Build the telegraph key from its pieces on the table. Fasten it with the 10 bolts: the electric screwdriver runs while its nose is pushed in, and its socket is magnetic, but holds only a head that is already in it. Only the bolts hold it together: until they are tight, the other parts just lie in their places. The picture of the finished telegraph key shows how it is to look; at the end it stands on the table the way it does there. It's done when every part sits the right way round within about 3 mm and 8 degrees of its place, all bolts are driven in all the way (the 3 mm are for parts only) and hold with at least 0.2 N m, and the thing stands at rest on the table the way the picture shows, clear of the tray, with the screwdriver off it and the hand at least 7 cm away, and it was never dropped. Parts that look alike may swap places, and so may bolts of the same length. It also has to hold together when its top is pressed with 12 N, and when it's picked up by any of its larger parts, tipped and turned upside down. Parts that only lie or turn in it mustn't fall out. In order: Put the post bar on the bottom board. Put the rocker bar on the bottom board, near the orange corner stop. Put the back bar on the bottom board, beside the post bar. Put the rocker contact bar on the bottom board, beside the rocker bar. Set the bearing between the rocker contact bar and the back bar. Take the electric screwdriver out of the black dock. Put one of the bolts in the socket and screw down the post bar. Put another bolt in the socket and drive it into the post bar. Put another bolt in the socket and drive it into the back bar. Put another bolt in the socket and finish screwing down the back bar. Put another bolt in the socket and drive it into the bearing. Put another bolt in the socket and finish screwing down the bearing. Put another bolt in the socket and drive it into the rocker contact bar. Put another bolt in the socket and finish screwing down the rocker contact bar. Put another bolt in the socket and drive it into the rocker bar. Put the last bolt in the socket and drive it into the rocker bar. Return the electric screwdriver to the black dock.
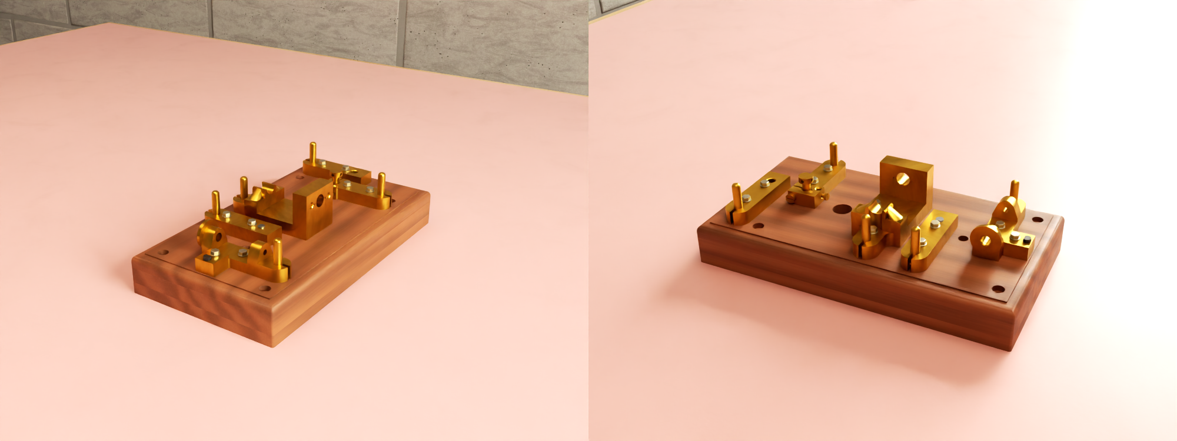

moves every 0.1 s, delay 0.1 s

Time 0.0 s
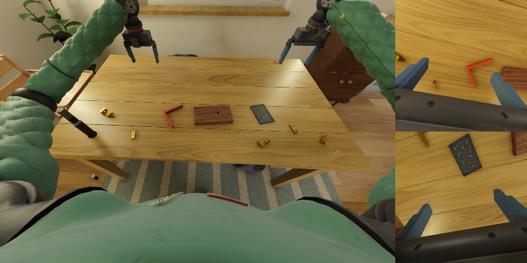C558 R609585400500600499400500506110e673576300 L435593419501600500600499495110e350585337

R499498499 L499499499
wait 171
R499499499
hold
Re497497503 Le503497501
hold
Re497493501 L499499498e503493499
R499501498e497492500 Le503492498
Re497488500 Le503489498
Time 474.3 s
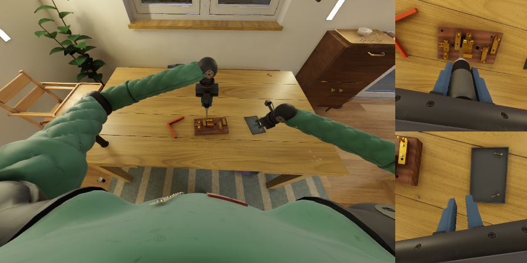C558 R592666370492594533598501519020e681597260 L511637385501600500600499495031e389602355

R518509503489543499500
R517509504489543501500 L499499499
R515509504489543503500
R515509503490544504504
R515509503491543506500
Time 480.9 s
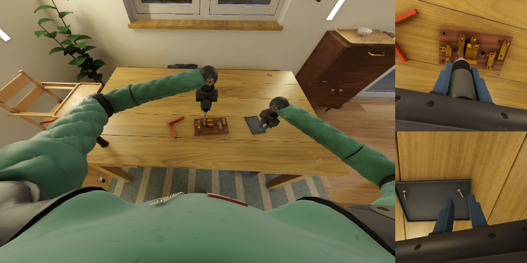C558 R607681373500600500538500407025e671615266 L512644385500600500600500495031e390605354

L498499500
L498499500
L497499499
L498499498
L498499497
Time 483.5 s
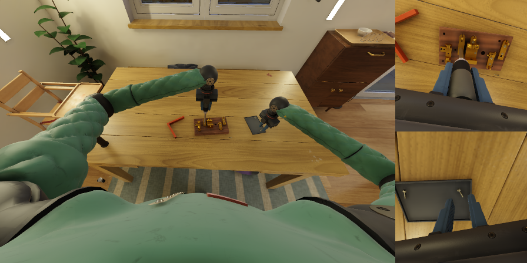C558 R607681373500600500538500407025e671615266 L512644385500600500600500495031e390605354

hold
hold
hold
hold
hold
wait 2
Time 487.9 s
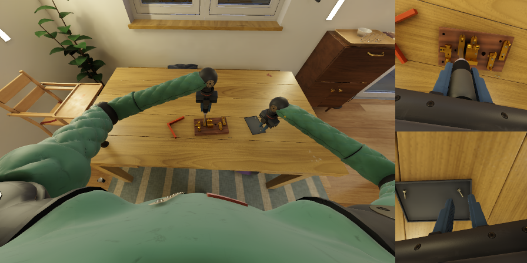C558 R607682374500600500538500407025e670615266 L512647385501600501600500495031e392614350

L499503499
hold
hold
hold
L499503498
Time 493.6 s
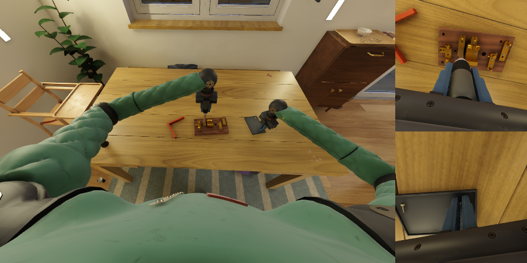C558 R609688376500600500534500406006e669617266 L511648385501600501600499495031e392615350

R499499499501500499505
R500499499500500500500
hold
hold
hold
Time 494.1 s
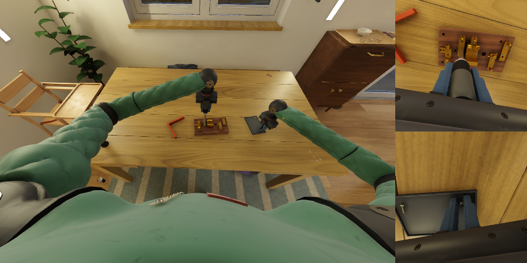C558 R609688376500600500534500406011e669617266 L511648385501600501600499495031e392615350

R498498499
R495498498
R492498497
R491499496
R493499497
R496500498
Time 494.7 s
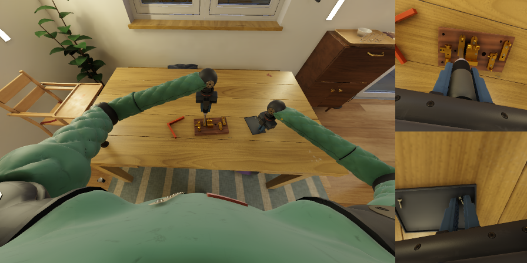C558 R607688375500600500535500406011e668618266 L512648385501600501600499495031e392615350

hold
R498500499500500500489
hold
hold
hold
hold
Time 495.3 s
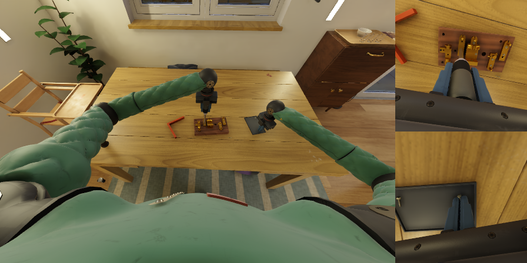C558 R606688375500600500534500406002e668618267 L512648385501600501600499495031e392615350

R499500499
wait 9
R499496499 L499501498
R499490499 L499498498e500493504
R498483499501496499500 L499493498500500500500e499486508
R495478498502489497500 L499489498e499484509
R491478496503478495500 L500480497500500498500e499485508
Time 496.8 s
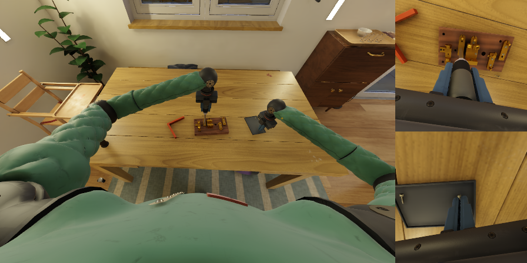C558 R606684374501600501539500408002e670616266 L512646384500600501600500495031e391610352

R487481494505467493500 L502468494500500496500
R484484493507460492500 L512466486500500487500
R483485493508457493500 L526473474499500473500
R483486493509457495500 L535481466499500464500
R481485494510457496500 L538484461499500460500
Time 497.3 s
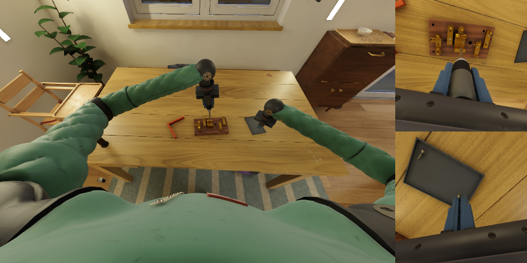C558 R599676372508598516588501453002e674608266 L520632376528596499596472495030e385616345

R481486494510458498500 L535488465499500464500
R480488493511456500500 L531495473499500472500
R479489493511456502500 L525501484499500482500e505528479
R478490493510457504500 L518507492499500491500
R477491492509457505500e509480494 L511507497
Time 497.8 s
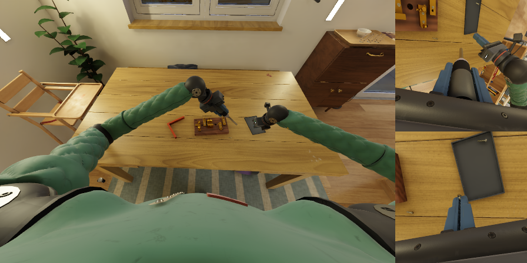C558 R589669370488593535595500531002e681597261 L536629363570571497571430497031e384634331

R476492490509458507500
R477492490508459508500 L499499499
R479493489506462508500
R481492489505463508500
R481493488503463509500
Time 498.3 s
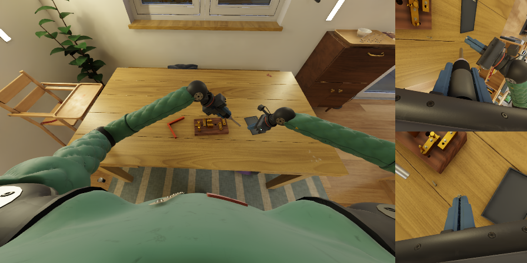C558 R576666366453585525548500588002e684590260 L538632363571570497570429497031e385635331

R481493489502466509500
R483491491501476507500
R486490495500488503500
R491492497500495501500
R496496499
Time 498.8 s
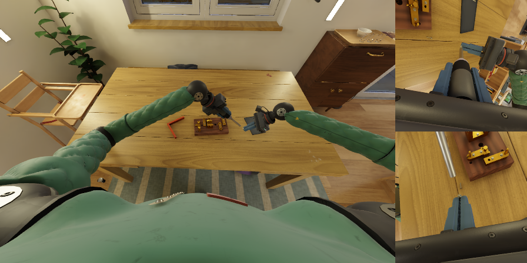C558 R568663362437578504506500600002e681593264 L538632363571570497570429497031e385635330

R499498499
hold
hold
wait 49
L499499499
L501500499
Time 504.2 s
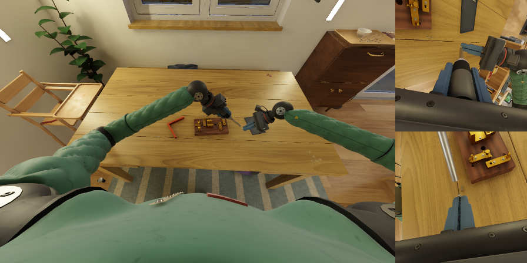C558 R568662362437578503505500600002e681593264 L538632363571570497570429497031e385635330

L503502499
L505504498
L506505498
L506505499
L505505499
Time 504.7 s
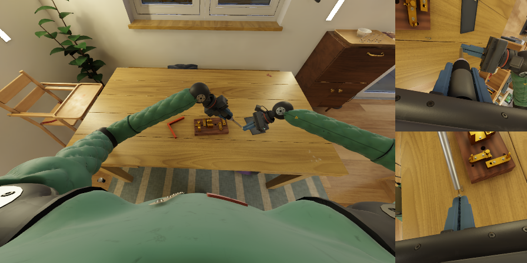C558 R567662362437578503505500600002e681593264 L542635363571570497570429497031e387637330

R499498499 L503503498
L501502499
L501501499
L503502499
L504503499
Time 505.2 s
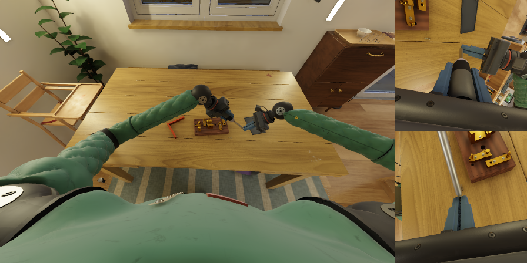C558 R568663362438578503506500600002e681593264 L543637362571570497570429497031e389638330

L504503499
L504504498
hold
hold
hold
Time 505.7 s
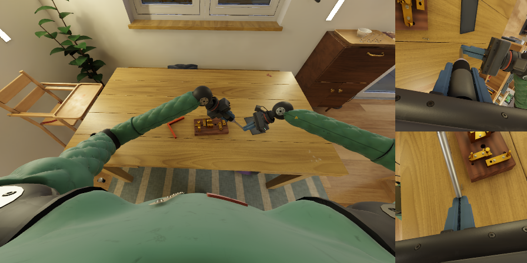C558 R568663362438578503506500600001e681593264 L544638362571570497570429497031e390638330

L500500499
L499499499
L499498498
hold
hold
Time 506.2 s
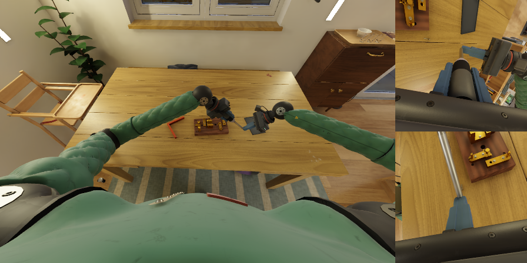C558 R568662362438578503506500600000e681593264 L543638362570571498571430497031e389638330

hold
R499498499500500500500 L499498499500500500500
hold
hold
hold
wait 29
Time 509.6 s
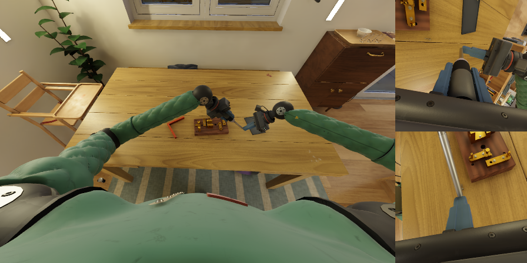C558 R568662362438578503506500600000e681593264 L543638362570571498571430497031e389638330

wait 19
R499499499500500500514
R499499499500500500513 L499498499
L498497499
hold
R499498499
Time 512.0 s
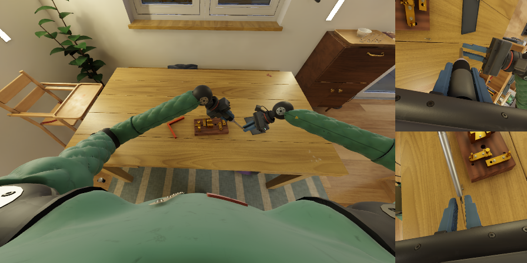C558 R568662362438578503506501600014e681593264 L543637362570571498571430497031e389638330

hold
hold
hold
hold
hold
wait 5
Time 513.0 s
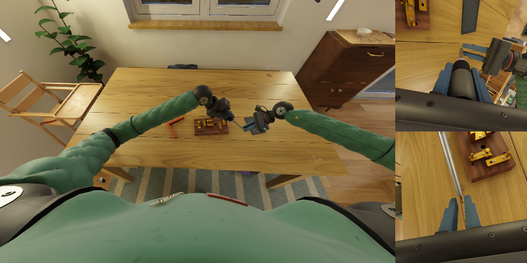C558 R568662362438578503506501600013e681593264 L543637362570571498571430497031e389638330

hold
hold
hold
hold
hold
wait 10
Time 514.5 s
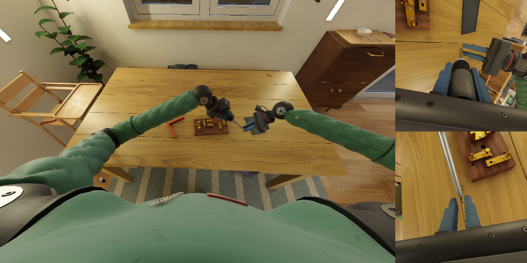C558 R568662362438578503506501600013e681593264 L543637362570571498571430497031e389638330

hold
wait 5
R501496499 L496496499
R505491499 L491491500
R510488502500506499504 L483488505500500504500
R515489509500517496500 L473489514501500512500
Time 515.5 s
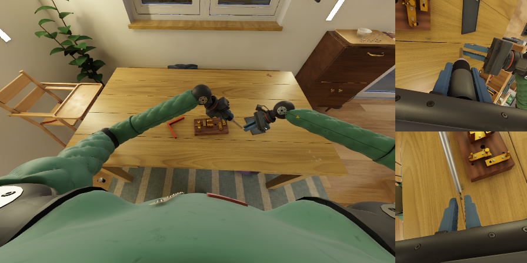C558 R571660362438579505509501600013e683591262 L539635363569573498573431497031e387635331

R517494516499527493500 L468493523501500519500
R516501520497533492500 L467497528501501523500
R513507521496536493500 L467500531501501525500
R514509522496539492500 L466499533501500526500
R515508521495540492500 L465499532501500527500
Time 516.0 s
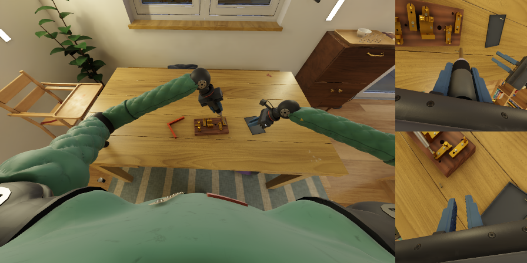C558 R580661373461587531565501576017e683590262 L522635379533594499594467495030e387616347

R516508520493541493505 L468499529501500525500
R517509521492544494503 L473502525501500521490
R518509521490546495500 L482507517500500514490
R518508521490546497500 L491511507500500507490
R516508520490546499500e476528530 L497508501501500502490
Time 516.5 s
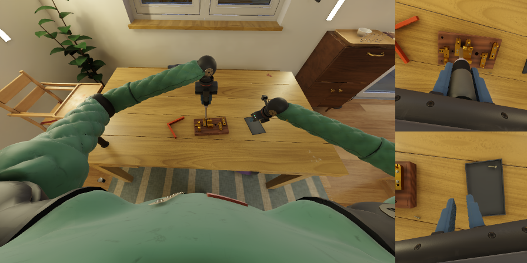C558 R591667383497595532600501505020e675604271 L511639390502600500600498495031e391606354

R514507519489546500503 L499503499
R513507518489546502500
R512508518490546504503
R511508519491546506500
R510507519493545507500
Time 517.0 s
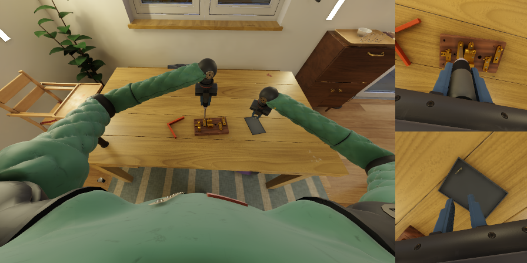C558 R598671392509599511574501433024e663617283 L511640390502600501600498495031e391606354

R509511518495542507500
R508515517496538507500
R505517511498526505500
R502516505499513503505
R500511500
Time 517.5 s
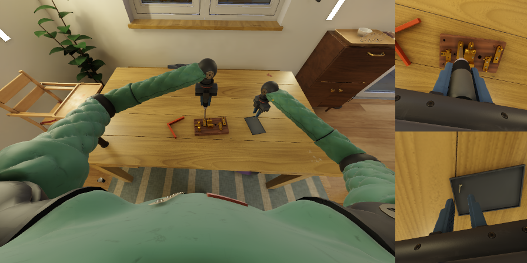C558 R601680400500600499518499402024e655625286 L511640390502600501600498495031e391606353

hold
R499499499501500499497
hold
R499498499500500500500
hold
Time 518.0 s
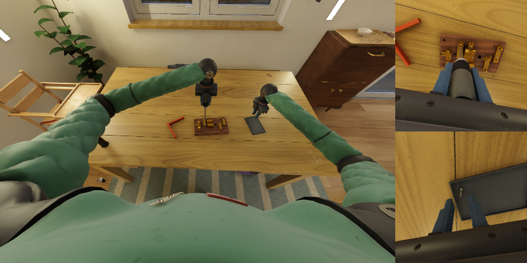C558 R602682400500600500518500402026e655626286 L511640390502600501600498495031e391606354

hold
hold
hold
hold
hold
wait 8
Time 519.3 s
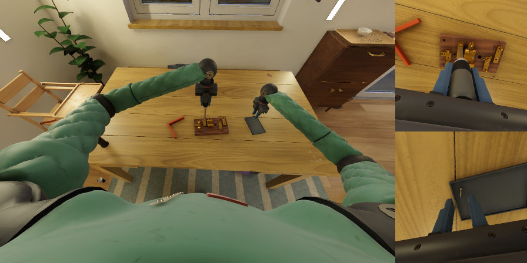C558 R602682400500600500518500402026e655626286 L511640390502600501600498495031e391606354

hold
hold
hold
hold
hold
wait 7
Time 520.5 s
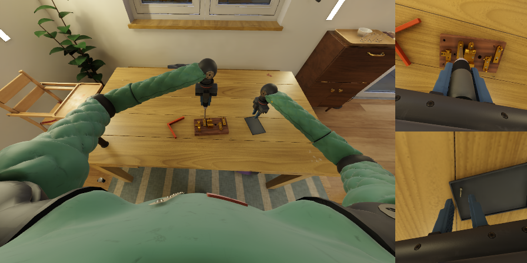C558 R602682400500600500518500402026e655626286 L511640390502600501600498495031e391606354

hold
hold
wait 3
L498498499
L498499499
L498501499e502498501
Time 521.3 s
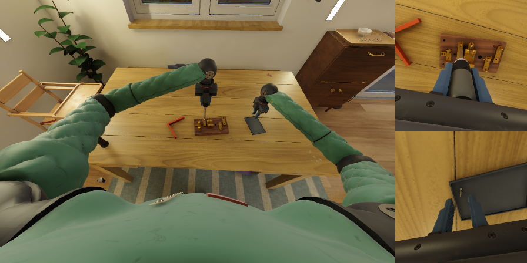C558 R602682400500600500518500402026e655626286 L511640390502600501600498495031e391606353

L499502499
L499503500
L499503499
L499503499
R499498499 L500505499
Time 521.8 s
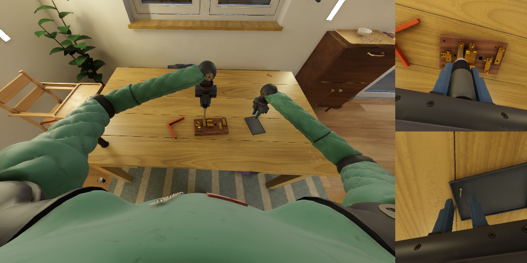C558 R602682400500600500518500402026e655626286 L511643390502600501600498495031e391607353

L500505499
L499504499
L499502500
L499500499
L499499499
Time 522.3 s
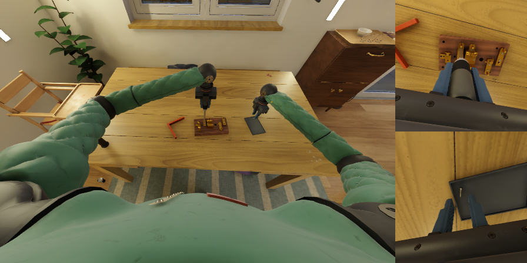C558 R602682400500600500518500402026e655626286 L511645390501600501600499495031e391608353

hold
L499499499500500499500
hold
L499499500
hold
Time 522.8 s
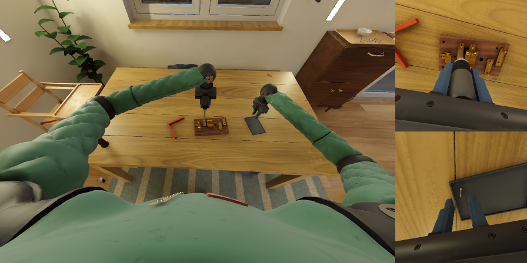C558 R602682400500600500518500402026e655626286 L511645390502600501600499495031e391608353

L499499501
hold
hold
L498499499
L497499498
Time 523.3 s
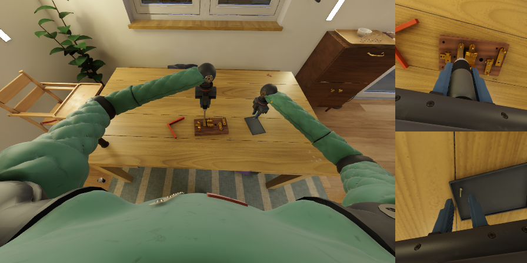C558 R602682400500600500518500402026e654626286 L511645391502600500600498495031e391608352

L498499497
L499499497
L500499497
L501500498
L502500499
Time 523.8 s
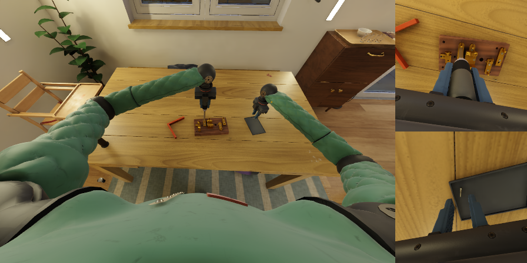C558 R602682400500600500518500402026e655626286 L511645390501600501600499495031e390608352

L501500500
L499499500
hold
L498500499
hold
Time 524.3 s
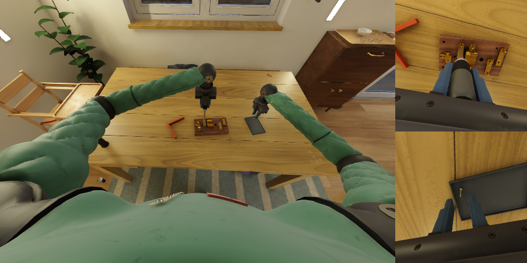C558 R602682400500600500518500402026e655626286 L511645390502600501600498495031e391608352

hold
hold
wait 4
L500499498
L501499497
hold
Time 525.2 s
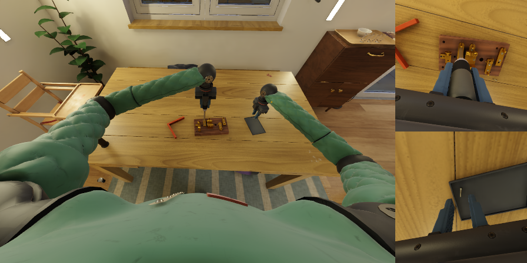C558 R602682400500600500518500402026e655626286 L511645390501600502600499495031e391608352

hold
L498499498
L497499498
L497499499
L498499501
